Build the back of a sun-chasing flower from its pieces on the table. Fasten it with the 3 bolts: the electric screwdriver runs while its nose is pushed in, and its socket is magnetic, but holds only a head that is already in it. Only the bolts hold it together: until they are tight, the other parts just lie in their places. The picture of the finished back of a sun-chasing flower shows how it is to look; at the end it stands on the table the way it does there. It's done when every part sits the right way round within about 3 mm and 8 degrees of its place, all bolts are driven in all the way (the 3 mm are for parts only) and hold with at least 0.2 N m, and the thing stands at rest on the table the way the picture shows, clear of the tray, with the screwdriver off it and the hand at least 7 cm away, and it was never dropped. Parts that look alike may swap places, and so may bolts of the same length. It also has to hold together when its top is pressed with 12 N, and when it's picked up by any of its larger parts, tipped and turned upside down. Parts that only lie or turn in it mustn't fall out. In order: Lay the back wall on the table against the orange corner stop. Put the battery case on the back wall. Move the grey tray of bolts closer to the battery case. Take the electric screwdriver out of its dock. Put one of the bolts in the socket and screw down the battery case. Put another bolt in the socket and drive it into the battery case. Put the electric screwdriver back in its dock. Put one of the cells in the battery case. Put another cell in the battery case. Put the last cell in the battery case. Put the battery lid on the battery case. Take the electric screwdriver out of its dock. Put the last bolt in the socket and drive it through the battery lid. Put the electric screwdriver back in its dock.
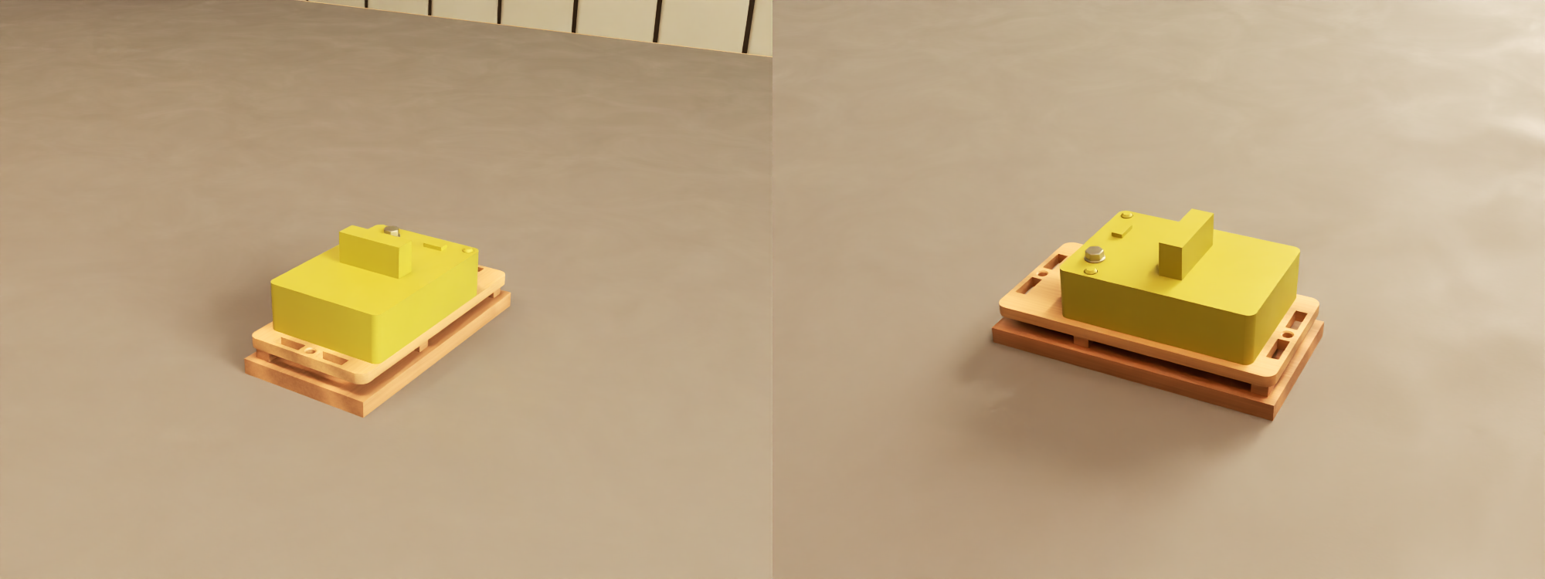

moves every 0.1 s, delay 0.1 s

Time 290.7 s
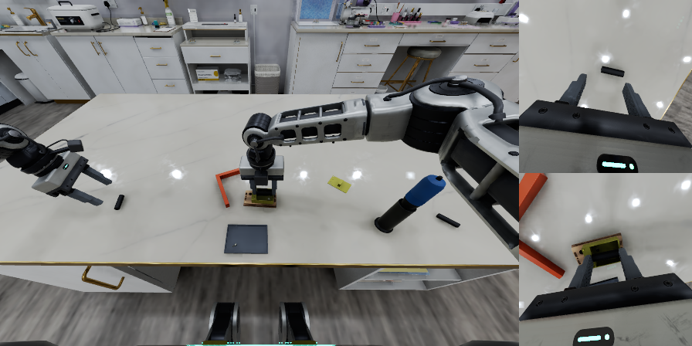C548 R503609328506600500600494493047e565533307 L383608327533594508521501402066e373530256 E500548

R500502499500500505500
R500503499500500504500
R500504500
R500504500
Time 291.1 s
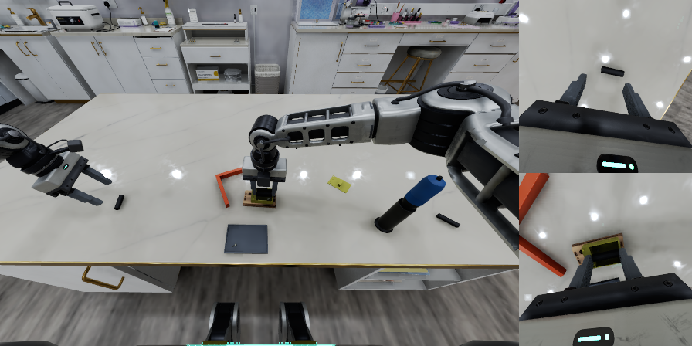C548 R503611328500600500600500493047e568534307 L383608327533594508521501402066e373530256 E500548

R500503500
R500502500
hold
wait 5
R500501500500500500514
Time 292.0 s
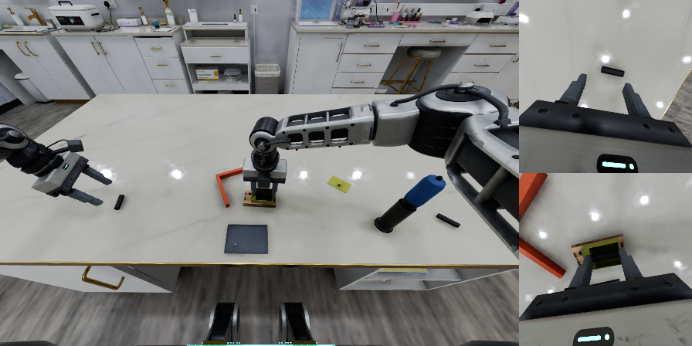C548 R503612328500600500600500493047e569535306 L383608327533594508521501402066e373530256 E500548

R500501500500500500506
hold
hold
hold
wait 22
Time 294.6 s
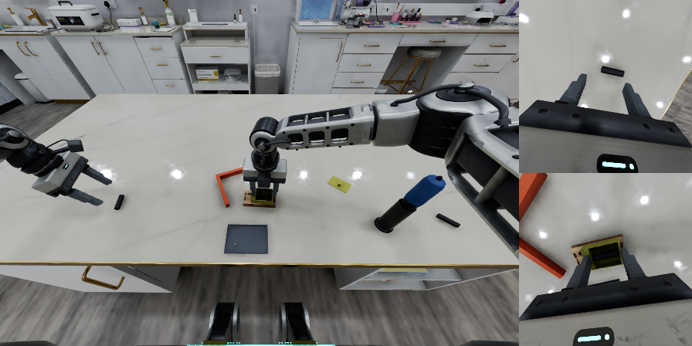C548 R503612328500600500600500493053e569535306 L383608327533594508521501402066e373530256 E500548

hold
hold
hold
hold
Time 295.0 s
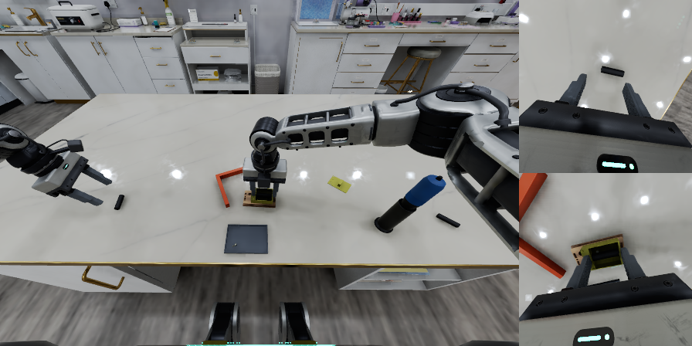C548 R503612328500600500600500493053e569535306 L383608327533594508521501402066e373530256 E500548

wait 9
R500499500
R500494500
R503487501
R511480504500502500500
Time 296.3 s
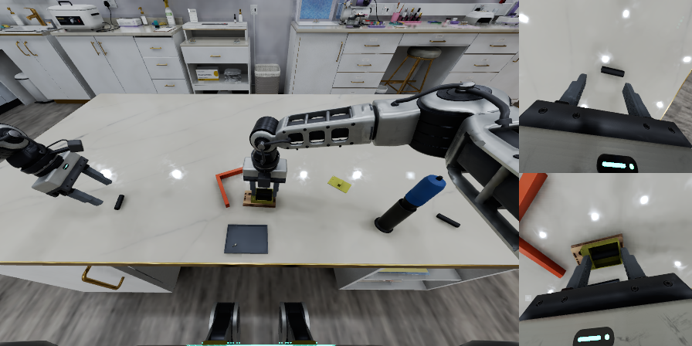C548 R503611328500600500600500493053e569535306 L383608327533594508521501402066e373530256 E500548

R521479506499503500500
R535485509497504500500
R545494511496505500500e533493490
R549499513496506501500
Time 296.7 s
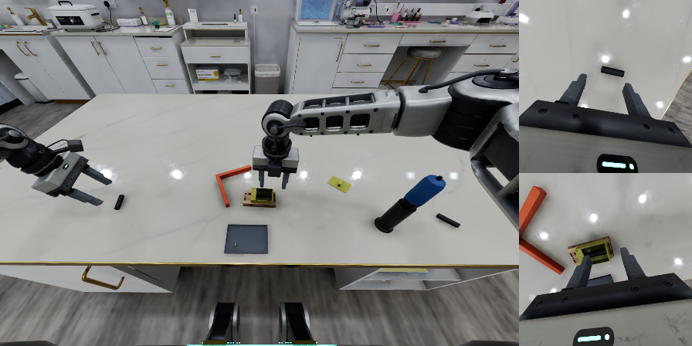C548 R512603331500600498599500489053e577530305 L383608327533594508521501402066e373530256 E500548

R549501513497506500508
R549503513497506500500
R549503514496506501500
R548503514496506501500
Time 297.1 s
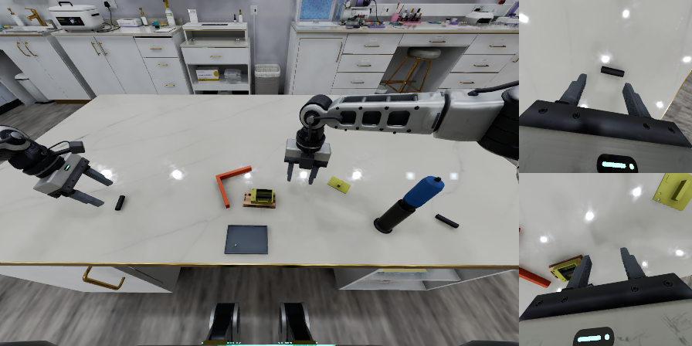C548 R533604336499600493598500480053e590531299 L383609327533594508521500402066e373531256 E500548

R548503513496506500500
R548502512497506500500
R549502512497506501500
R549502514497506501500
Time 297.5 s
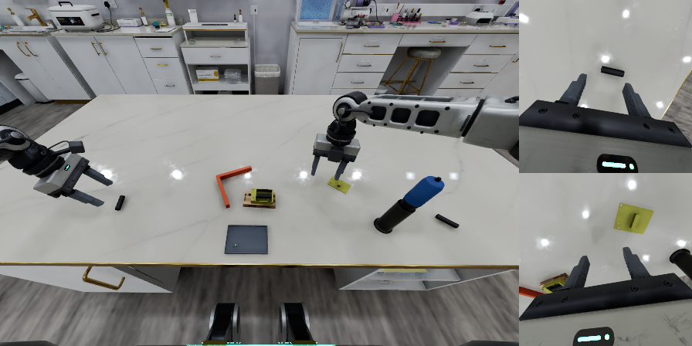C548 R554605342496599488596500471061e599532294 L383609327533594508521501402066e373531256 E500548

R548502514497506501500
R549502510497506501500
R550502505497507501500
R550503499496507501500
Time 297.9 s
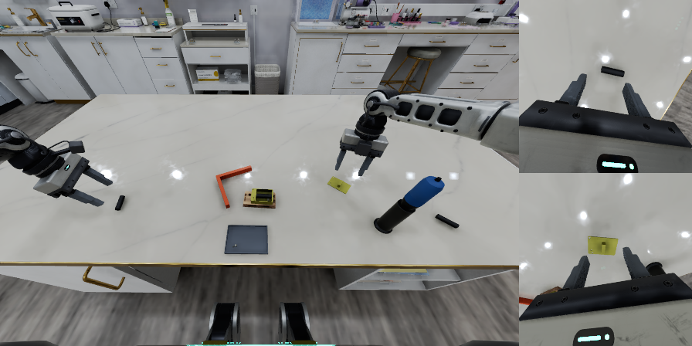C548 R575606347493598483593500463061e603534290 L383609327533594508521501402066e373531256 E500548

R549504492496506501500
R547504486497506501500
R545502481497506501500
R543503477497506501500
